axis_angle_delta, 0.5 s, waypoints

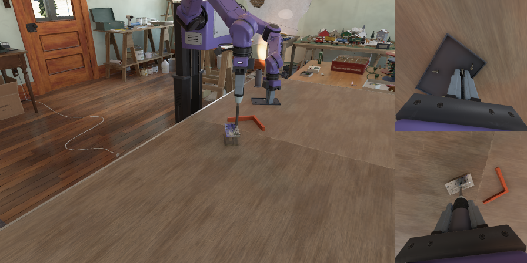R 510 -546 214, 0 0 -100, -36 93 1, 34. L 475 -73 15, 0 1 -100, 82 -58 0, 9. Base. Camera 920 -1443 524, -50 74 -45, 83 55 0

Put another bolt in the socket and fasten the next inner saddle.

right position: 0.0 0.0 -0.1; gripper: 0.1
left position: 0.0 0.0 0.0; gripper: 0.0
base: 0.0 0.0 0.0
